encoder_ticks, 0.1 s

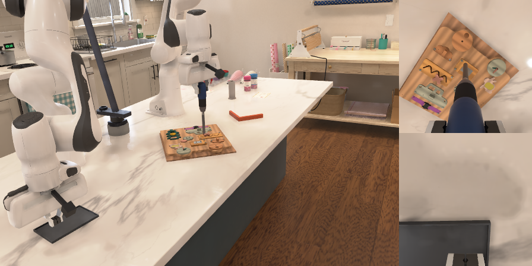R joints -16 23 -22 139 28 22 -54, 412 -679 52, 1 2 -100, -17 -99 -3, 2. L joints -15 15 59 121 -17 52 43, 483 -16 250, 1 -1 -100, -19 -98 0, 34. Camera 1167 -1151 567, -50 80 -35, 86 51 -6
1863,2313,1796,3635,2368,2293,1438,2,1876,2223,2719,3422,1852,2638,2536,34

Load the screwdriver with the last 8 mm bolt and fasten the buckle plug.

1864,2287,1815,3645,2413,2355,1496,0,1951,2268,2686,3352,1819,2678,2626,25
